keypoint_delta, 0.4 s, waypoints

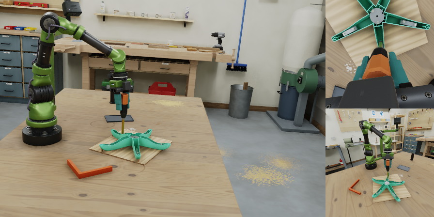R -148 456 1439, 13 99 -11, -64 0 -77, 36. Camera 626, 2 30 95, 100 -7 0

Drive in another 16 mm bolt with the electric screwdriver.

R501502499492500494504500510
